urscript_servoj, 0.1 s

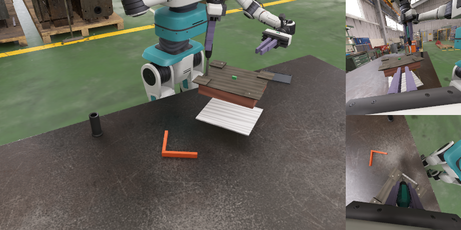R joints 101 52 -83 116 -75 105 -155, 377 -227 321, -5 -6 -100, -66 75 -1, 27. L joints 26 42 -35 90 -51 65 -85, 449 70 222, -1 -99 -14, -100 1 0, 13. Torso joints 409. Base. Camera 1045 -1125 802, -56 58 -59, 72 69 0
servoj([1.7669, 0.9043, -1.4444, 2.0273, -1.3102, 1.8378, -2.6995]) # right
rq_move(202) # right
servoj([0.4599, 0.7247, -0.6076, 1.5625, -0.8977, 1.1431, -1.4838]) # left
rq_move(230) # left
set_torso([0.409])
set_base([0.000, 0.000, 0.0000])

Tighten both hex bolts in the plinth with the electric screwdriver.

servoj([1.7648, 0.9041, -1.4378, 2.0292, -1.3082, 1.8431, -2.7432]) # right
rq_move(255) # right
set_base([0.000, 0.000, -0.0004])
